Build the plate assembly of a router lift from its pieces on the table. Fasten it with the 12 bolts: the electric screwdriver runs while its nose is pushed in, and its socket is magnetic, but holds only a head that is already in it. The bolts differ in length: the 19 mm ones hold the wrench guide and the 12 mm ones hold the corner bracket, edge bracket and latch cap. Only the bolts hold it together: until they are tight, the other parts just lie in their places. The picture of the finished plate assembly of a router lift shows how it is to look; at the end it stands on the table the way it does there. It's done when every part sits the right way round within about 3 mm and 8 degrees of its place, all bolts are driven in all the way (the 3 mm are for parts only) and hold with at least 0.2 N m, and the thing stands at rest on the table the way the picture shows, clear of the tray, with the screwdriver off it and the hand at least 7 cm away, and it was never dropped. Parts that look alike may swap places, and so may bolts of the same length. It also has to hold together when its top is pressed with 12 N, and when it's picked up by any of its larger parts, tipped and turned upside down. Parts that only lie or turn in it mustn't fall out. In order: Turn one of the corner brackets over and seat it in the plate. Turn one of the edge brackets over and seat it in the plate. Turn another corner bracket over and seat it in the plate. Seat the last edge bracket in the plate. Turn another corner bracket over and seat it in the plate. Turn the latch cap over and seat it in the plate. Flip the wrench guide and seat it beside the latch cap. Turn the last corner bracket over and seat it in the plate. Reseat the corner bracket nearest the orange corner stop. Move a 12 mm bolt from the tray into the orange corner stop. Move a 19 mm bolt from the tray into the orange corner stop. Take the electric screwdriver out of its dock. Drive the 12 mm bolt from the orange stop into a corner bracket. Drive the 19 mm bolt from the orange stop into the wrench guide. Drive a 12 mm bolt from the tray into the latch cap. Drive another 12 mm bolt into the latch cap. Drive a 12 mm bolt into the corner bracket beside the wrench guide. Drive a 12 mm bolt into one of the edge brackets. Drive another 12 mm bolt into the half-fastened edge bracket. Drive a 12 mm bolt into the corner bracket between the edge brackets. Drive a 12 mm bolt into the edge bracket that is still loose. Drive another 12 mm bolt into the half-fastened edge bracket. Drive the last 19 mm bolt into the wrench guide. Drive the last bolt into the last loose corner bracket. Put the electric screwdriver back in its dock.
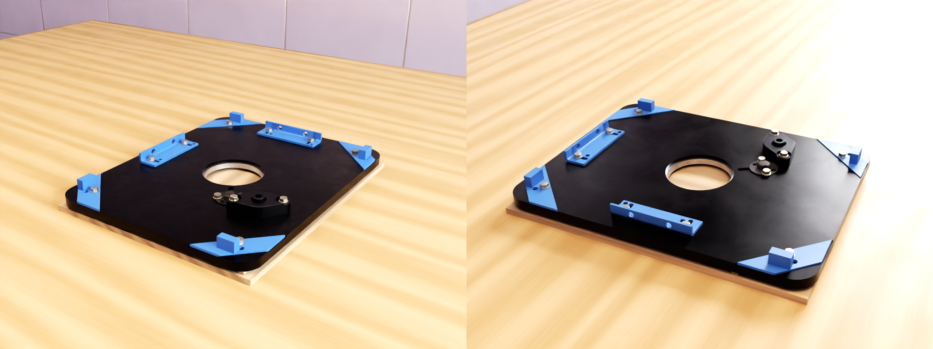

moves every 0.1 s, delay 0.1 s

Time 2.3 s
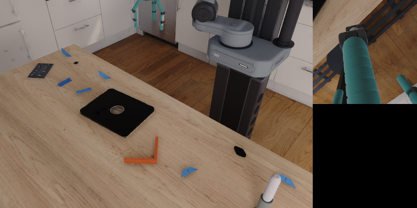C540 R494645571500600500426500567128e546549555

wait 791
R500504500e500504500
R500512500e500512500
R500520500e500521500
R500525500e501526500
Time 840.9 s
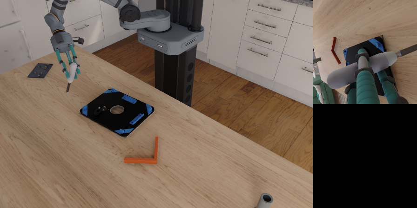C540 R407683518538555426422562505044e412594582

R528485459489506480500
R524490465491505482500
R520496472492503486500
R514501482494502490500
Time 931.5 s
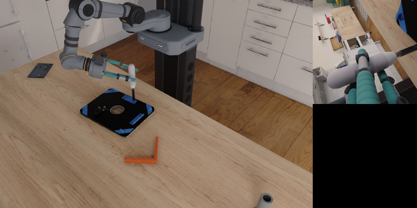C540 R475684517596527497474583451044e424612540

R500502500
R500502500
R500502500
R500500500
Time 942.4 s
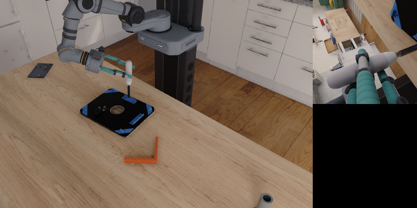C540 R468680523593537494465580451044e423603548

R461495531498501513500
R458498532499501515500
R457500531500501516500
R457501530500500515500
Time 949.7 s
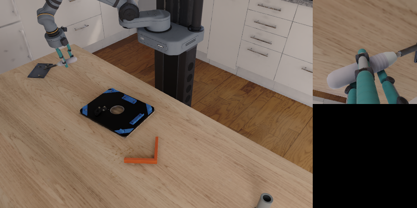C540 R373711594511598519412519456044e406598589

R497504501
R499503500500500501500
R501502500
hold
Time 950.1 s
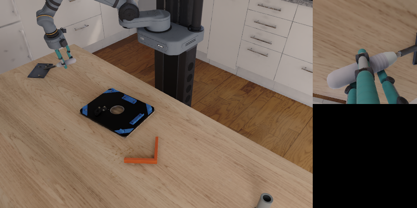C540 R371713594510598519412517457044e406599589

hold
hold
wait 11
R500498503500498499500
R499496505500495499500
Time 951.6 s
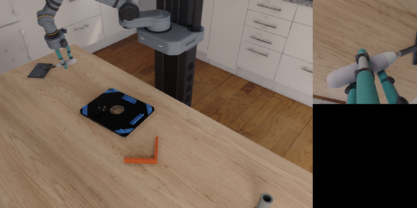C540 R372712595510598519412518455044e406599589

R497496504
R496497502
R496498500
R496499500
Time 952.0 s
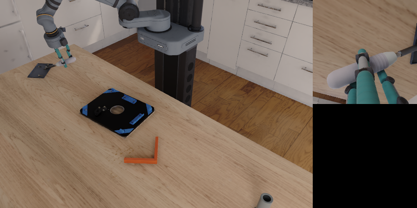C540 R371712596510598520414518453044e406599590

R495499500
R495499501
R495499500
R495499500
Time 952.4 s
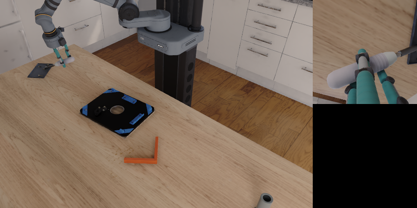C540 R368711596510598520414518453044e405600590

R495499500
R494499500
R494499500
R495499500
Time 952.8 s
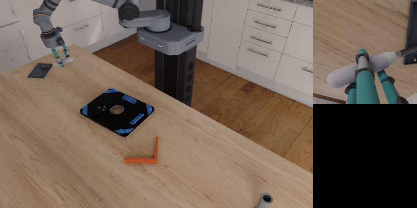C540 R366711596510598520414518453044e404602590

R495499500
R495499500
R495499500
R495500500
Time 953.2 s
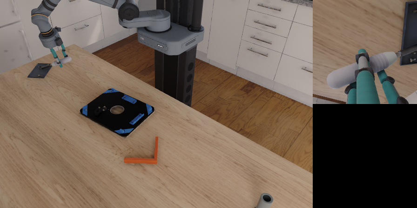C540 R364711596510598520414518453044e403603590

R495500501
R495500501
R495499501
R496499500
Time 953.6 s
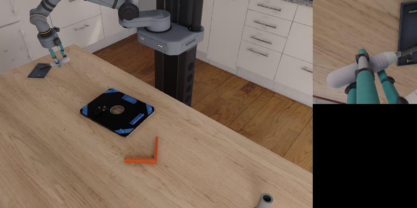C540 R362712596510598520414518453044e402605591

R495499500
R495499500
R495499500
R495499501
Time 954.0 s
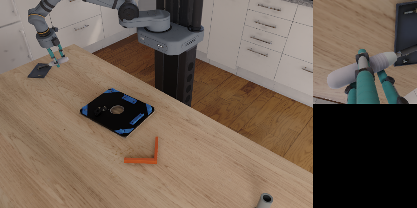C540 R360712596510598520414518453044e401607591

R495499501
R495499501
R495499500
R496499500
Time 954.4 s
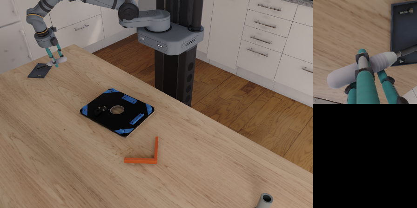C540 R358711597510598520414518453044e400608591

hold
R500499500
R502500499
R504500499
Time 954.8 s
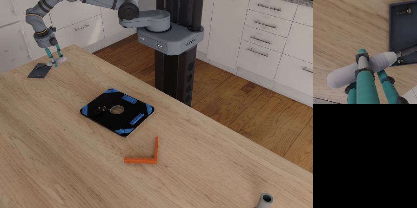C540 R357712597510598520414518453044e400609591

hold
hold
hold
hold
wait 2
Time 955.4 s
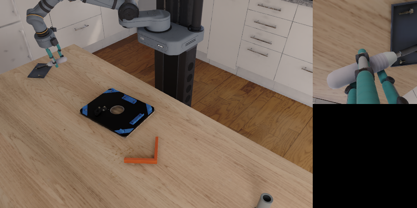C540 R358712597510598520414518453044e400608591

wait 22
R500499498500501500500
R499498498500502500500
R499499498
R498501500500501502500
R498502500500500503500
